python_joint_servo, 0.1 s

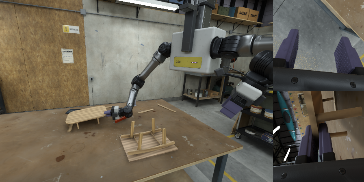R joints 23 35 -65 74 -50 -75 29, 535 -361 89, 81 -57 -11, -10 4 -99, 7. L joints 111 84 -126 119 103 -56 132, 402 376 351, 13 -42 -90, -96 -27 -1, 60. Torso joints 488. Base. Camera 917 511 519, -59 -76 -25, -79 61 3
right.servo_j([0.401, 0.604, -1.142, 1.293, -0.875, -1.305, 0.502])
right.gripper.move(0.007)
left.servo_j([1.935, 1.471, -2.204, 2.085, 1.795, -0.970, 2.312])
left.gripper.move(0.060)
torso.move(0.488)
base.move(0.000, 0.000, 0.000)

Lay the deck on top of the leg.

right.servo_j([0.360, 0.618, -1.157, 1.360, -0.903, -1.371, 0.498])
right.gripper.move(0.000)
left.servo_j([1.934, 1.470, -2.205, 2.085, 1.795, -0.968, 2.313])
